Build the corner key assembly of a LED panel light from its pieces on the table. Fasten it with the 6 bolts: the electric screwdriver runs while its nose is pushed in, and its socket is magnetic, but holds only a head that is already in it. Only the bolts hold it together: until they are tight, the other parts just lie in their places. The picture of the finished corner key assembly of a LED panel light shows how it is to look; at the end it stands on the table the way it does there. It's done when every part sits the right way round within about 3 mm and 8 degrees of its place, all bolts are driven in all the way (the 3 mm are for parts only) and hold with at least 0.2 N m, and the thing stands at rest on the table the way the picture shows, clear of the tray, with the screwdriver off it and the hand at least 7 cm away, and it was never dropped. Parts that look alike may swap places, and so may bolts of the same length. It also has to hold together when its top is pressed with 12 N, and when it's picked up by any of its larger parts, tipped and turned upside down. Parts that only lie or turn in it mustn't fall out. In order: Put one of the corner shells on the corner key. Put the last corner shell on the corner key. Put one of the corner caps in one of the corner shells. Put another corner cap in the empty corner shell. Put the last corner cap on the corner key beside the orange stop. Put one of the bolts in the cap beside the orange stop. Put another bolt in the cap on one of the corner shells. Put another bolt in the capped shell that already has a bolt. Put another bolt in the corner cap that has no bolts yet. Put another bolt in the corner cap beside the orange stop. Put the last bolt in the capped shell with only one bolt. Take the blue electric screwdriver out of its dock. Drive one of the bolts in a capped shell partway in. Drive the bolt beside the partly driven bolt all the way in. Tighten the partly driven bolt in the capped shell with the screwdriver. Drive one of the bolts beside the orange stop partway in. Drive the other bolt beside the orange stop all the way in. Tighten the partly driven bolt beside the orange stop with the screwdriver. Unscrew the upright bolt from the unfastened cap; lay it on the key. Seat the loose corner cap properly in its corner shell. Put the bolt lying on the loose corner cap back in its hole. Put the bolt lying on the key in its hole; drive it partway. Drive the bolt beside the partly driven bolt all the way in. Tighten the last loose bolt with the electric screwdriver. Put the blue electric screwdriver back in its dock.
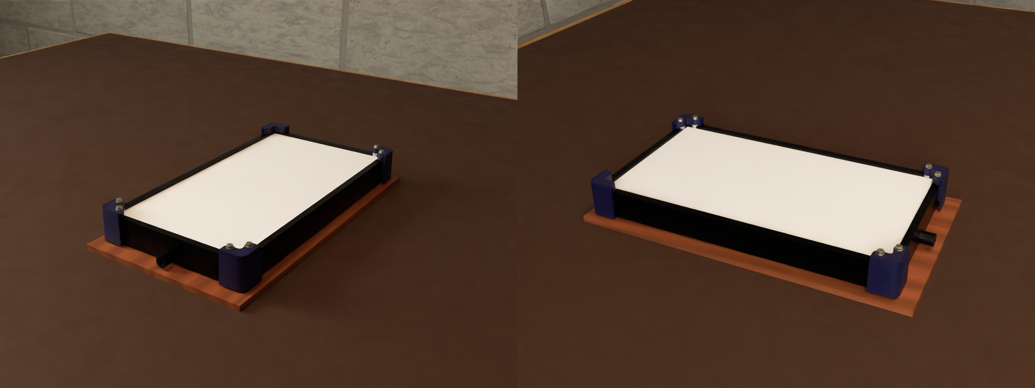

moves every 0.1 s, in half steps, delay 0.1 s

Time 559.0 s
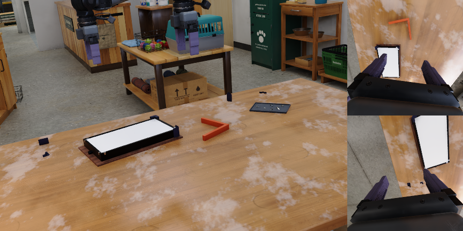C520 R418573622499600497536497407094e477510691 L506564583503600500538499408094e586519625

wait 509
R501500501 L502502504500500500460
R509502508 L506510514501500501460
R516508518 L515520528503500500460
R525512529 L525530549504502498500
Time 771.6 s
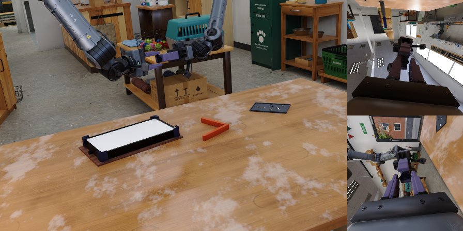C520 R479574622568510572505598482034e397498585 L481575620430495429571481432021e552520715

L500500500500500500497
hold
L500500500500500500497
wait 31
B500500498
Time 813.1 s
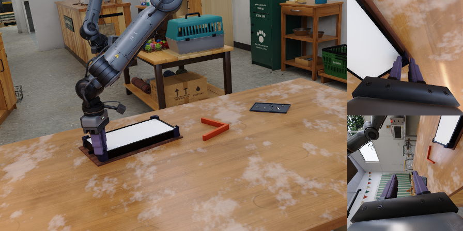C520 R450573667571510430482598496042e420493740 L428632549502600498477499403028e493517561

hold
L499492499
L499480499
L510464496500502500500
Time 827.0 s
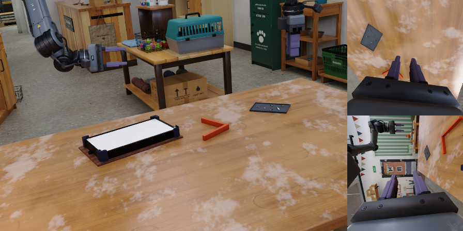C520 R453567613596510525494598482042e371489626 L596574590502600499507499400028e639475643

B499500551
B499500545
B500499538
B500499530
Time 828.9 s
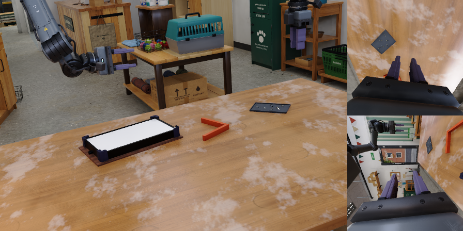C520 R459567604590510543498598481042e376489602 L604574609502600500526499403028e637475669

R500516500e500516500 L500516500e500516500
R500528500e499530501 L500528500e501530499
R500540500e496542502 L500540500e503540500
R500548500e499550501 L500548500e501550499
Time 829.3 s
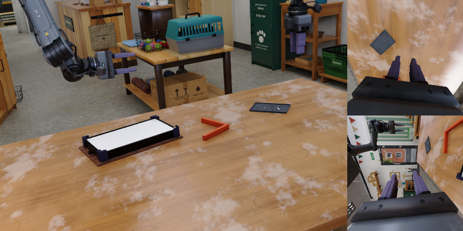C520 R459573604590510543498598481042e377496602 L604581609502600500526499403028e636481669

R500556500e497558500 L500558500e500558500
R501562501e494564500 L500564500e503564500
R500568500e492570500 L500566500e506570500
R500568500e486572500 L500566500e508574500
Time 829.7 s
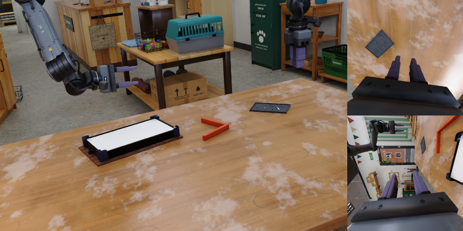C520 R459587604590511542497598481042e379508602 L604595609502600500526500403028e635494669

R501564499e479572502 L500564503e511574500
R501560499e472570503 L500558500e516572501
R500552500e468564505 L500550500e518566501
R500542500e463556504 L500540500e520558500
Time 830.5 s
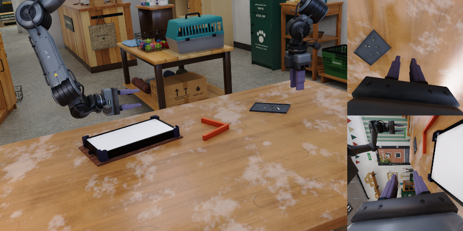C520 R459604604590511542497598481042e377526602 L604612609502600500526499403028e636512669

hold
hold
hold
L500502500
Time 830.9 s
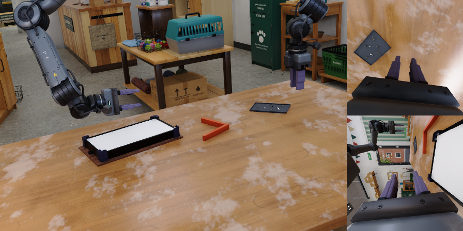C520 R459604604590510543498598481042e377526602 L604612609502600500526499403028e636512669

hold
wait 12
R492502500499500501504
R474506498494502506500
R453510494490502513500
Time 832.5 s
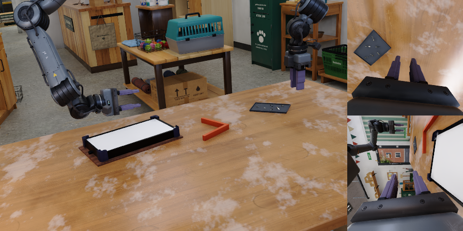C520 R457605604590513542496598479042e376525603 L604612609502600500526499403028e636512669

R429516493486504517500
R412518488483504520500
R399518487482504524500
R398518485481502526500
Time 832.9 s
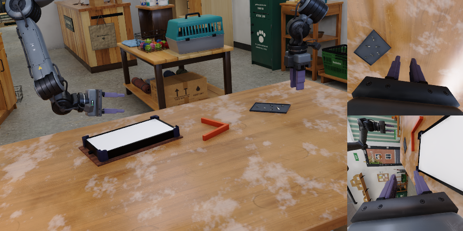C520 R439609601588531537480593468046e368515605 L604612609502600500526499403028e636512669

R399520489479502527500
R401522488481502529500 L500500500
R392522488482500527500
R388520484482500527500
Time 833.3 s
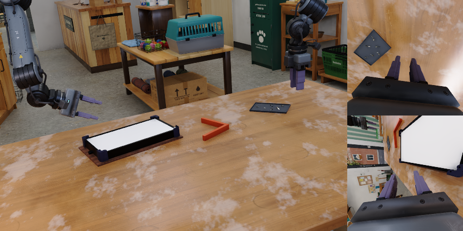C520 R416614599579554530462581456046e363504607 L604612609502600500526499403028e636512669

R392518482484500529500
R396516484484498529500
R395516485482498530500
R394516487484498531500
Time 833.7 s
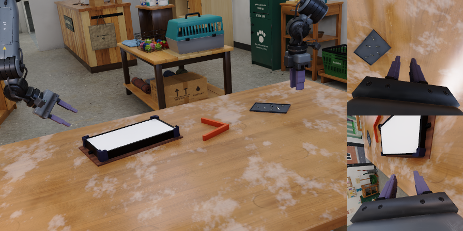C520 R392618595565573522446564446046e360496609 L604612609502600500526499403028e636512669

R394518484485496530500
R398518482485496530500
R401514485485496530500
R398512488487494531500
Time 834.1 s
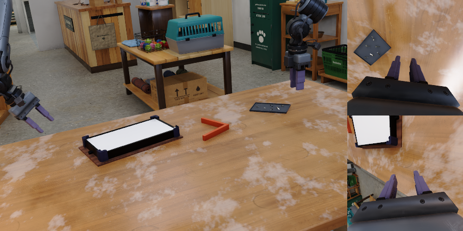C520 R369622592546588514435544438046e359492610 L604612609502600500526499403028e636512669

R395512485488494533500
R394514484488494533500
R394518484487494531500
R392520485488494533500
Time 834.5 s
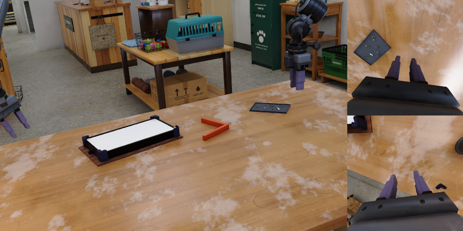C520 R345625588523597507431521431046e359492610 L604612609502600500526499403028e636512669

R389516485489492534500
R398518485491492530500
R418528488493494524500
R449534493495496517500
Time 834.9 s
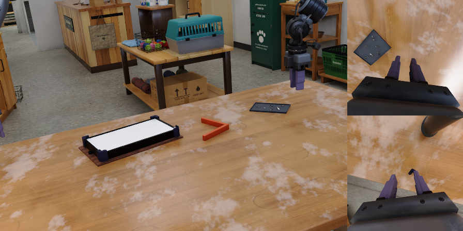C520 R323630586501600501432501427046e361499609 L604612609502600500526499403028e636512669

R482532496
R497524500
R501516499
R501508499
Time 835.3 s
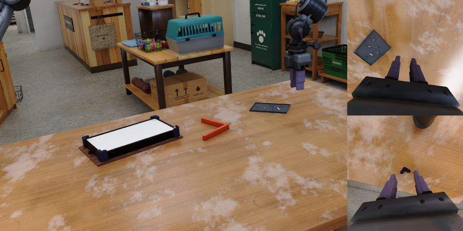C520 R320635585498600500433498426046e364506608 L604612609502600500526499403028e636512669

R500504500
R500502500
hold
hold
hold
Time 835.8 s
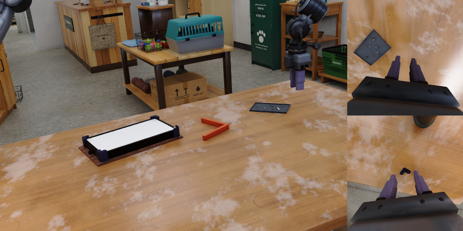C520 R320636585497600500432498426046e364507608 L604612609502600500526499403028e636512669

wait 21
R500502500
R500512500
R499526501
R500530503
R500526503
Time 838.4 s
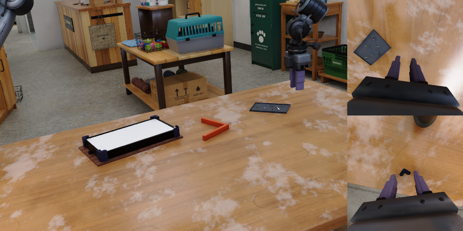C520 R320639585498600500432498426046e367513607 L604612609502600500526499403028e636512669

R499518499
R499510499
R500504500
R500504500
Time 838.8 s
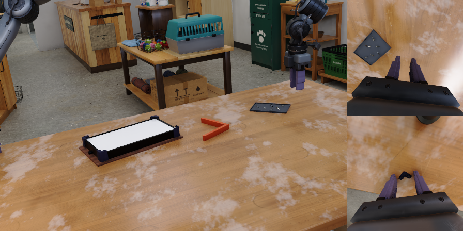C520 R320643585498600500432498426046e369516606 L604612609502600500526499403028e636512669

R500502500500500500497
R503502500500500500497
hold
R503502500500500500500
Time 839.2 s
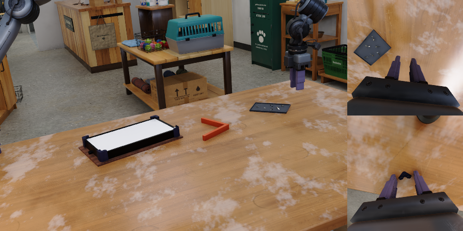C520 R320643585497600500432498426046e369516606 L604612609502600500526499403028e636512669

hold
R501502501500500500497
hold
R501502501500500500497
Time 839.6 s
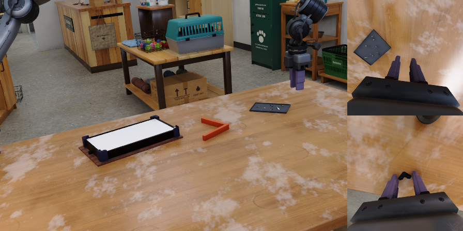C520 R320643585497600500432497426039e369516606 L604612609502600500526499403028e636512669

hold
R501502501501500499497
hold
R501502501500500500497
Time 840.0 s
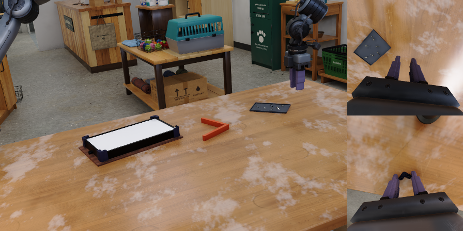C520 R320643585497600500432498426034e369516606 L604612609502600500526499403028e636512669

hold
R501502501500500500497
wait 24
R501500501 L499500501500500500505
R501486501 L489500503502500504500
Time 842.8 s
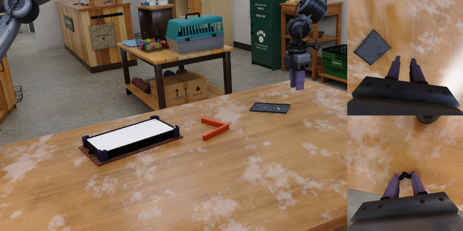C520 R320643585497600500432498426034e369516606 L604612609502600500526499403028e636512669

R503470500 L476498505500498508500
R511446500501502496500 L459496505500496514500
R533436501503506491500 L446494507502496518505
R565448504505510480500 L434494506502494524497
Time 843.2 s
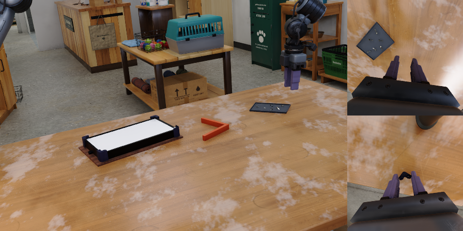C520 R324633585499600501431500428034e362502609 L595611610492600501528503404033e635514670

R596468509508514472500 L424494507502494527500
R609478510511516469500 L420492509501494528500
R608482512513516469500 L419488506501494528507
R606484511513516469500 L418488505501492528500
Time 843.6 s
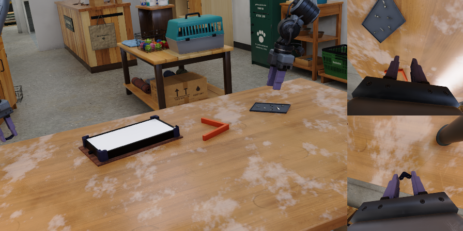C520 R346627588521597507425521437034e360493610 L578609612472596501531510405030e632518673

R608484512513516469500 L418488505499492530500
R606482516515516470500 L419486506499492530500
R604480516515514470500 L422484503498492528500e475528520
R602482512516514469500 L421484502498492528500
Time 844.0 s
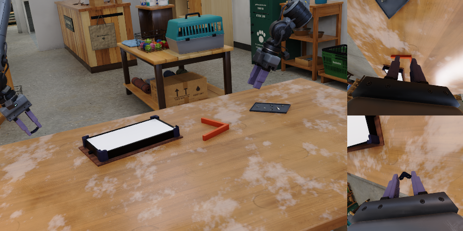C520 R370622590543589513426544449034e359492610 L560606612452587497534516407030e627523677

R601482511518512470500 L421486502498492528500
R606478511519512471500 L421486496496492527500
R611474512521512473500 L422488495496492527500
R606472513522510471500 L422486495496490527500
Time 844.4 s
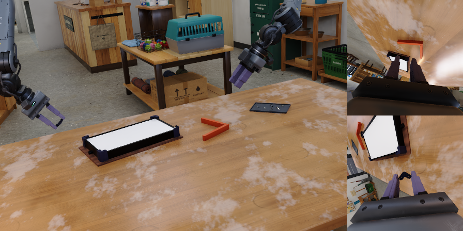C520 R393617593563575520433565464034e360494610 L543603612435575492536522409030e619530681

R604474513522508471500 L422484497495490528500
R602472512523508473500 L425482497495490528500
R599468512523508473500 L428480494495490526500e450522527
R596468512522506474500 L426480493495488526500
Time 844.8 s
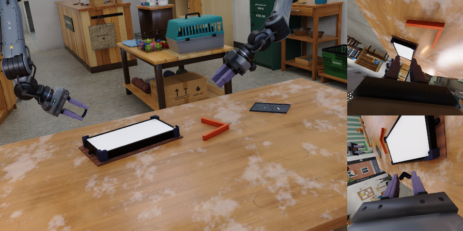C520 R416610595578556527447583481034e361500609 L526599611422560484538526411030e609535686

R595470514524504475500 L425482494493488527500
R597468518525504474500 L429484496493488527500
R597466521526504475500 L431484494493488524500
R591472521526502475500 L431482494493488524500
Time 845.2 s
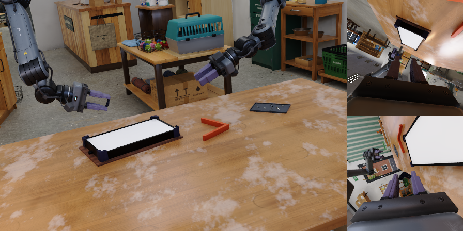C520 R437603599588535533463593499034e364507609 L510596610413542474540530413030e598539691

R588474518526500475500 L431478494492486526500
R587474514525498477500 L431478492493486524500
R587470514526496478500 L429480490493486521500
R585472512526496478500 L432488484495490517500
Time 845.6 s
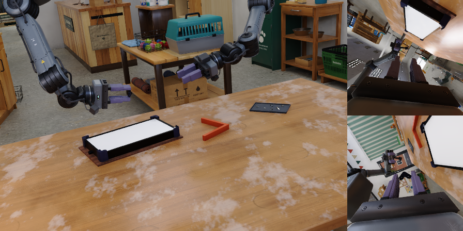C520 R454597602591514538479596516034e368516608 L496592608410526465543533416030e588542694

R582476510526496478500 L437496484497494511500
R577478507525494480500 L454502484497496506500e457516492
R567480506522494483500 L470504488
R550484506515494487500 L483502492
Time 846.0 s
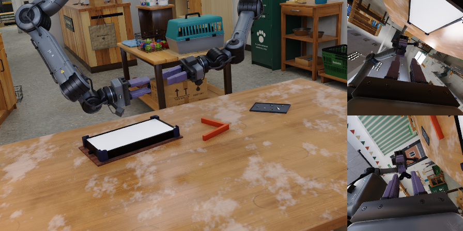C520 R473591604590490542494593536034e379531605 L484591605410518460544534417030e576546692

R531488505510496493500 L489500495
R514494503 L493500496
R503498500501500499500 L494500497
hold
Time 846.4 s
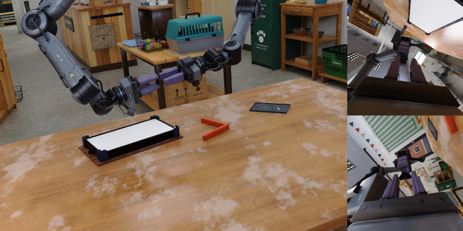C520 R477590605589484543496592540034e381534604 L482591604410519460544534417030e575547692

hold
hold
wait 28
L497500500
L491500497
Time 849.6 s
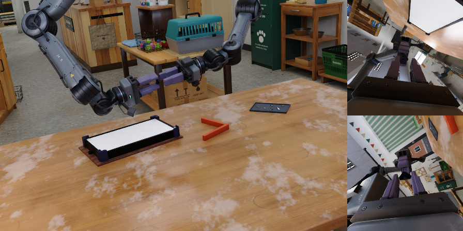C520 R477590604589484543497592540034e382534604 L482591604410519460544534417030e574547692

L486502495
L486504495
L490504496
L494504497
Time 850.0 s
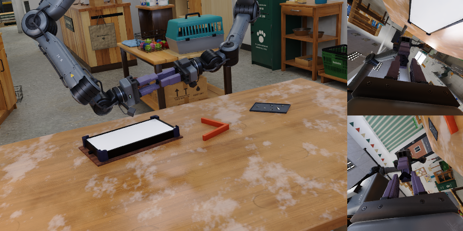C520 R477590604589484543497592540034e382534604 L479592603410518460544534417030e572548690

L494502497
hold
hold
L500500500500500500497
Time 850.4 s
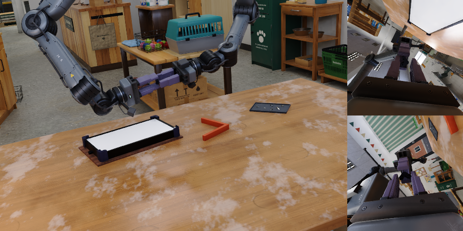C520 R477590604589484543497592540034e382534604 L478592602410519460544534417030e572548690

hold
hold
hold
L500500500500500500497
hold
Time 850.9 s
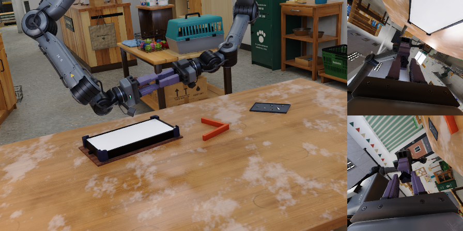C520 R477590604589484543497592540034e382534604 L478592602410518460544534417024e572548690

L500500500500500500497
hold
L500500500500500500497
hold
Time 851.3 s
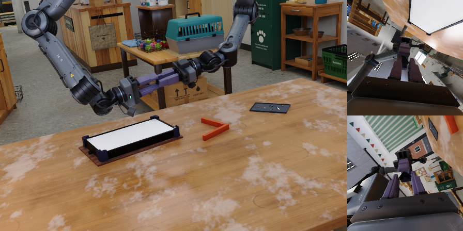C520 R477590604589484543497592540034e382534604 L478592602410518460544534417019e572548690

L500500500500500500497
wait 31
R500500500500500500508
hold
hold
hold
hold
hold
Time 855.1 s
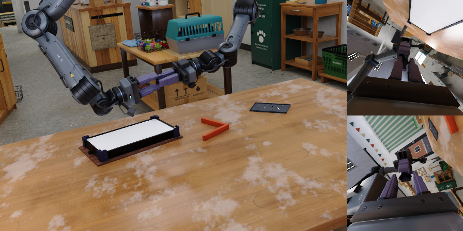C520 R477590604589484543497592540042e382534604 L478592602410518460544534417019e572548690

R497500500 L504498501
R490504496 L519496507501500499500
R481506490 L530496509506500494500
R471508484 L527506504514502488500
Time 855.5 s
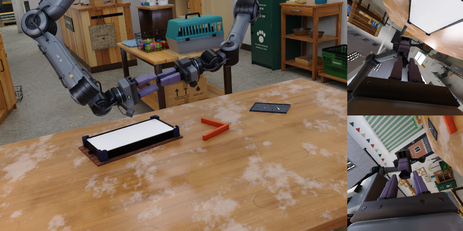C520 R476590604589484543497592540042e381533603 L481591603411520460545534417019e573548691

R461508477 L515516495521504484500
R457506475 L507524490525504480500
R463506481 L503526489528502477500
R473506491 L500524489528500477500
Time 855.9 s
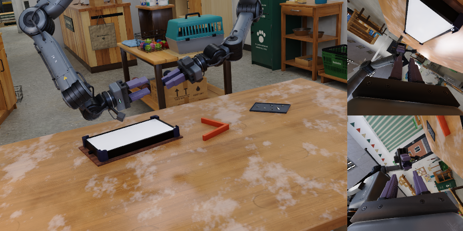C520 R467592599589484543497592540042e382531597 L484596602415541468549542424019e575548689

R483502495 L501522487526498475500
R491500497 L503522486525498474500
L504522487525496474500e473516477
L504520487525496474500
